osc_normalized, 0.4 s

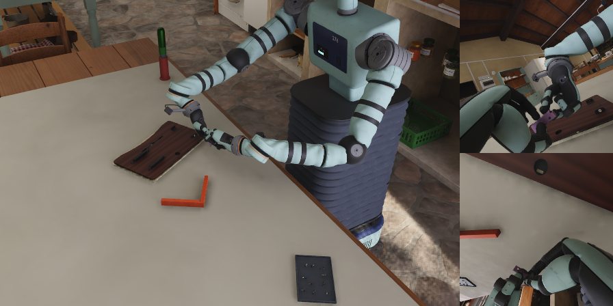R 594 22 102, -11 99 1, -29 -2 -96, 0, tips 13 35 104, 14 43 105, 6 37 54. L 606 36 93, 21 -68 -70, -60 48 -64, 2, tips 16 -28 91, 15 -48 92, 6 -37 56. Base. Camera 1173 1195 1003, -39 -70 -59, -88 48 0

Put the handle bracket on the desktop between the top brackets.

[0.000, 0.000, 0.000, 0.000, 0.000, 0.000, 1.00, 0.000, 0.000, 0.000, 0.000, 0.000, 0.000, 0.000, 0.000, 0.000, 0.000, 0.000, 0.000, 0.000, 0.000, 0.000, 0.56, -0.012, 0.054, 0.000, -0.013, -0.073, 0.000, 0.000, 0.007, 0.025, 0.000, 0.000, 0.000]
